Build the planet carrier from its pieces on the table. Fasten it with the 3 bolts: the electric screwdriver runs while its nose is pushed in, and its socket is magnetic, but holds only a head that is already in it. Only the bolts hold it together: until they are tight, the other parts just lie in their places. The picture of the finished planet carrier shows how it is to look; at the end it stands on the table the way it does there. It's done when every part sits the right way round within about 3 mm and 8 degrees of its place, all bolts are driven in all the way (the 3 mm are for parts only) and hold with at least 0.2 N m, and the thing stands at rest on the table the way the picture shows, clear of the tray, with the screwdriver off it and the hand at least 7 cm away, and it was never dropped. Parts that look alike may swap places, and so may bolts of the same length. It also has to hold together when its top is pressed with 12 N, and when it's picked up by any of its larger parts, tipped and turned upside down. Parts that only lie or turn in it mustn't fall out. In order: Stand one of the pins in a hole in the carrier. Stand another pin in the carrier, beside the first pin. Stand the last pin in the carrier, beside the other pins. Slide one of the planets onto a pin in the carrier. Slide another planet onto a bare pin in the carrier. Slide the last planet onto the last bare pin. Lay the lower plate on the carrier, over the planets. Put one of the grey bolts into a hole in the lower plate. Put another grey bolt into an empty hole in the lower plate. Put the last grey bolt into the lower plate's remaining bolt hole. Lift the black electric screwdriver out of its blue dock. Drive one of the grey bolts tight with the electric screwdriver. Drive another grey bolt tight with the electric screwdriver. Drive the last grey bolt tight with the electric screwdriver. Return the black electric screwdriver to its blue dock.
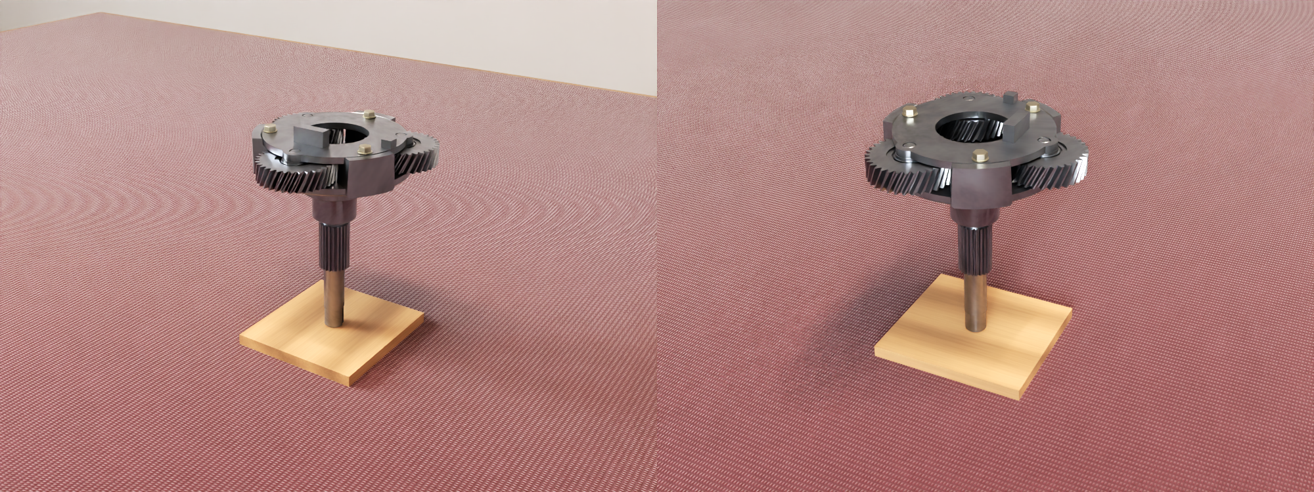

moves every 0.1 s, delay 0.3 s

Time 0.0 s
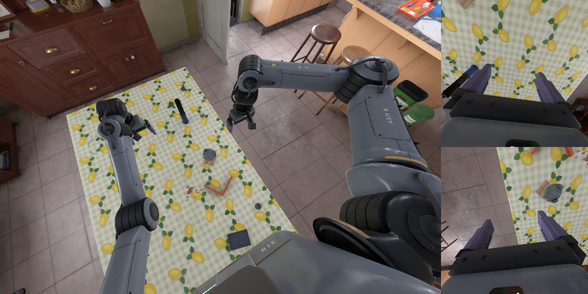C568 R523655339500600500414500449094e591572325 L409659326500600500414500450094e440620242 E470569

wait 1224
E502500
E519500
E548500
E579500
E597500
E595500
E571500
hold
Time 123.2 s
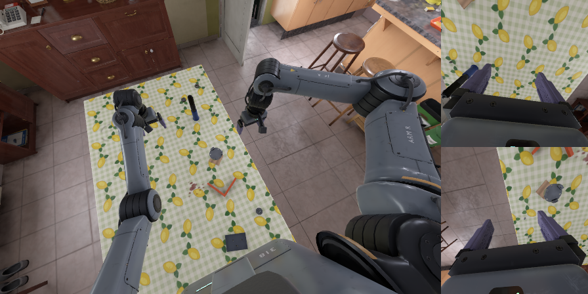C569 R533654333500600500409500459094e600571310 L419658332500600500408500460094e440619245 E479569

hold
hold
hold
hold
hold
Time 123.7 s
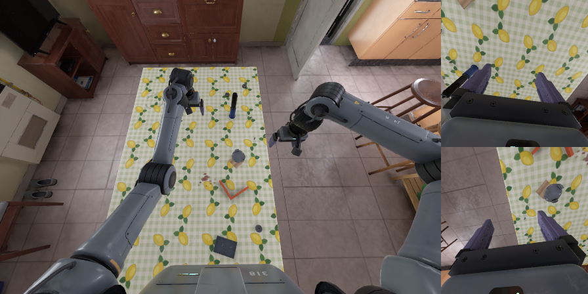C569 R569655313500600500400500498094e622572267 L463659357500600500400500498094e450620268 E500569

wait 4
B501498500
B503493500
B506485500
B509477500
B512470500
B515464500
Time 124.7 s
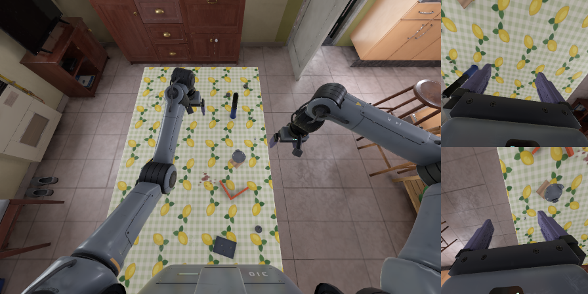C569 R571656313500600500400500499094e625572267 L466659358500600500400500499094e452620270 E500569

B518457500
B520452501
B522447501
B523443500
B525440500
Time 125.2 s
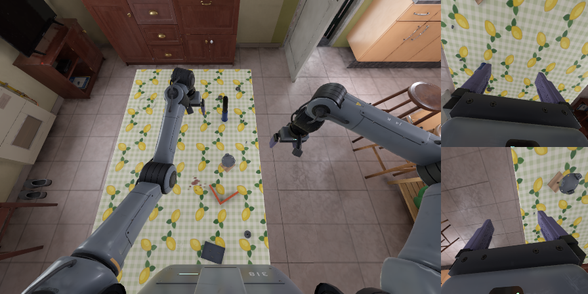C569 R574654316500600500400500500094e627571269 L470658362500600500400500500094e455619274 E500569

B526438500
B526437501
B526437501
B526437500
B525439500
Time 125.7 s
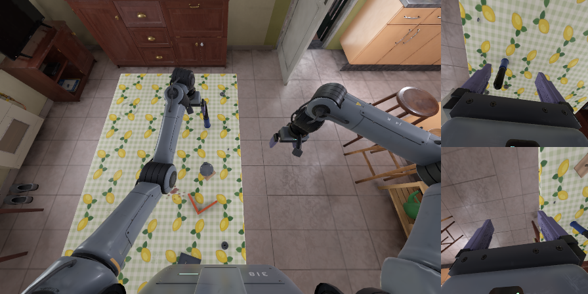C568 R571656317500600500400500499094e624573270 L466660361500600500400500499094e452621273 E500569

B524441500
B523445501
B521449501
B519454500
B516460500
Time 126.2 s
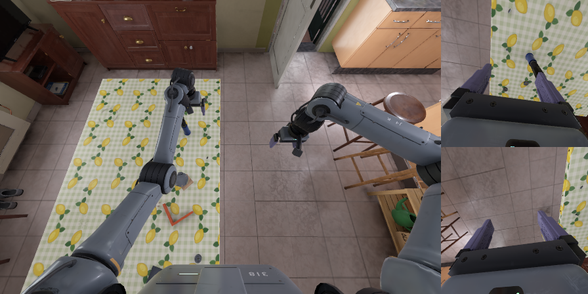C569 R576656311500600500400500500094e628573263 L472660356500600500400500500094e456621268 E500569

B514466500
B511473500
B508480500
B505488500
hold
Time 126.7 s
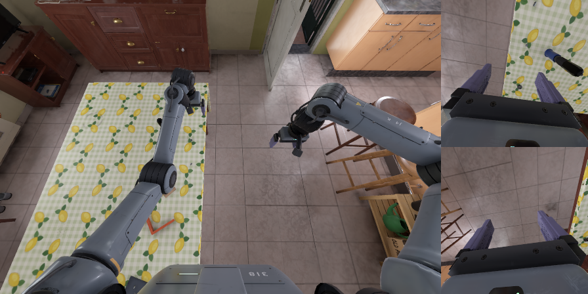C569 R574655312500600500400500501094e627572265 L470659358500600500400500501094e455620271 E500569

hold
hold
hold
hold
hold
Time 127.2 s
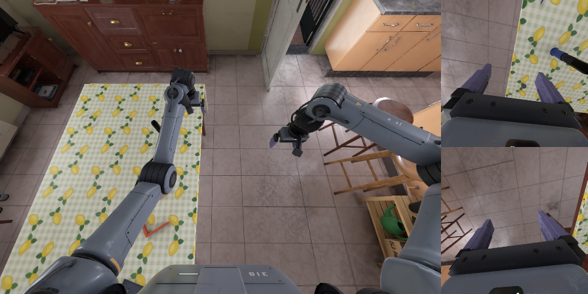C568 R571656316500600500400500501094e623572268 L467659363500600500400500501094e451620275 E500569

hold
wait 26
R500497500 L500497500
R500489500e500489500 L500489500e500489500
R500481500e500480500 L500481500e500479500
R500478501e500476500 L500477501e500475500
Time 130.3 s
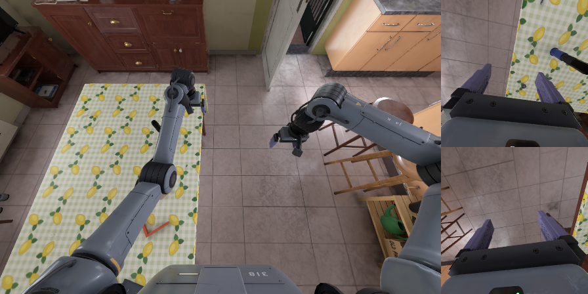C568 R571655316500600500400500501094e623572269 L467659363500600500400500501094e451620275 E500569

R500480500e500478500 L500479500e499478499
R500483500 L500484500e499482499
R500491500 L500492500
hold
hold
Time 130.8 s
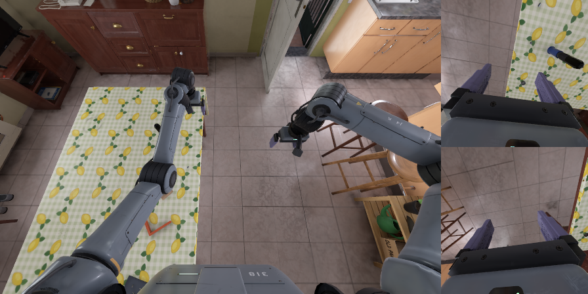C569 R572653310500600500400500501094e623571263 L468657357500600500400500501094e451619269 E500569

hold
hold
hold
hold
hold
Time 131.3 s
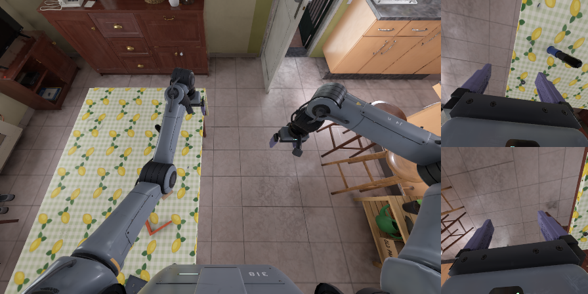C570 R566657310500600500400500501094e618574262 L462661356500600500400500501094e446622268 E500569

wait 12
L498500501501501501500
L496500504503504502500
L493500507505508504500
L490501511507512506500
L487501513508515509500
L486501514510519510500
L487502515511524512500
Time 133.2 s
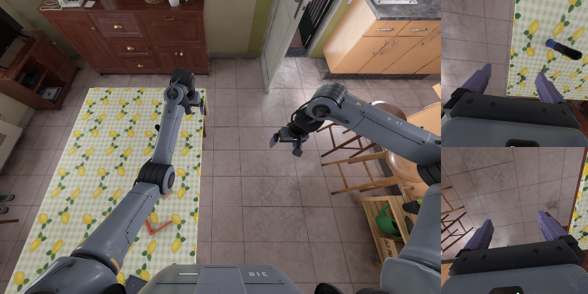C570 R566657310500600500400500501094e618574262 L460661359496600506401495510094e444622268 E500569

L488504514510528514500
L488506513509531515500
L487507510508531516500e468503495
L484507505507529516500
L479506501506525514500e461499492
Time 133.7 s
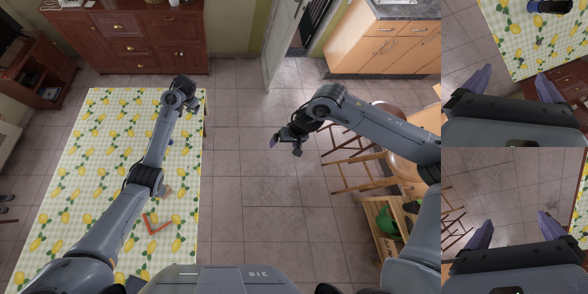C570 R566657310500600500400500501094e618574262 L453662366481594530418468548094e434625267 E500569

L473505497505520512500
L467503495504516510500e457493492
L463503490502513509500e455489492
L459502485501511509500e455487489
L456504479499510508500e455485486
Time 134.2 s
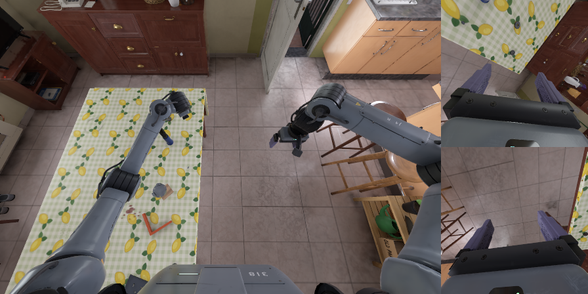C570 R566657310500600500400500501094e618574262 L441666367477583551461444573094e414626263 E500569

L452505473497507507500e455482484
L449505468495505507500e457479482
L447506462493504506500e458477479
L446508455491503506500e460474477
L444508448489501507500e462472475
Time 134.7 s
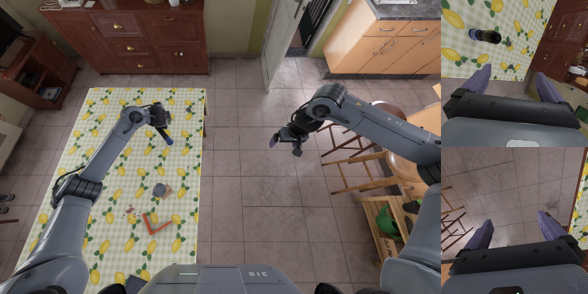C570 R566657310500600500400500501094e618574262 L417668356474579555485440579094e389617256 E500569

L443506443488500506500e465470473
L444504440487499505500e468469472
L450501440486499504500e472468473
L459499444487500501500e476466473
L468497449488502498500
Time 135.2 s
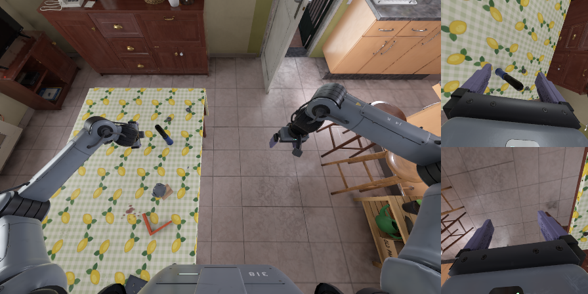C570 R566657310500600500400500501094e618574262 L383672324465585538495457590094e363599239 E500569

L476497453489504495500e483467471
L483497455489504493500
L487496456490504492500
L492496457491503491500
L495496457492502491500
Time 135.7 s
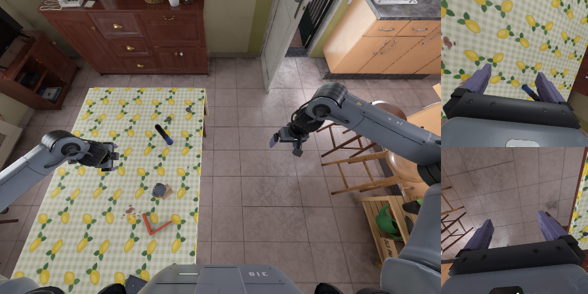C570 R566657310500600500400500501094e618574262 L366670295470593520498479598094e352581222 E500569

L497495460493502491500
L499496462494501491500
L502496466495501492500e500482476
Re500499500 L504496470496501492500
L504495474496500493500e501489481
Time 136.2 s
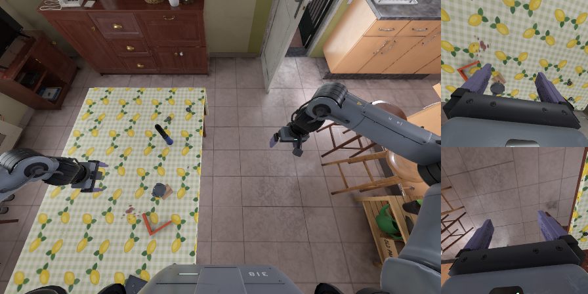C570 R566656310500600500400500501094e618573262 L363668272486599507500493600094e349565207 E500569

L503496479497500494500
L505498483498500495500
L503498487498500497500
L502499493499500498500
hold
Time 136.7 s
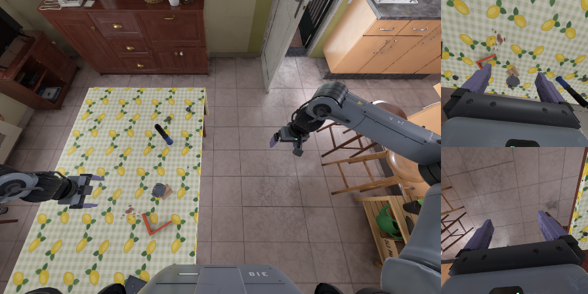C570 R566656310500600500400500501094e618573262 L365665258498600500501500600094e349558197 E500569

hold
hold
hold
hold
hold
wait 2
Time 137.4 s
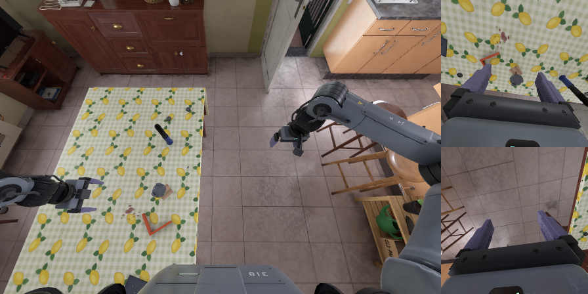C570 R566656310500600500400500501094e618573262 L366665256500600500501500600094e350557196 E500569

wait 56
L500500500500500500460
L502502502500499500460
L506506504500497500460
L514513509500494500500
L523521514500491500500
L529526519500488500460
L531530521500486500461
L533531522500485500500
L534531522500486500500
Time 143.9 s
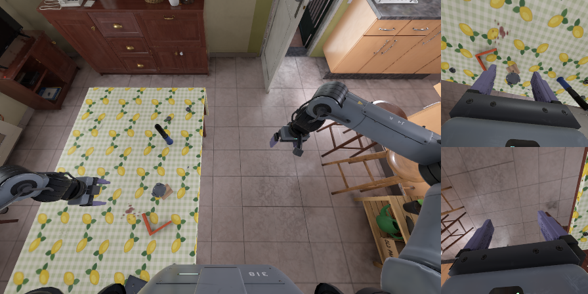C570 R566656310500600500400500501094e618573262 L373672261500600499489501599060e349566206 E500569

L534532522500486500500
L533532522500485500500
L533531522501486500500
L534531522501486500500
L534531521500485500500
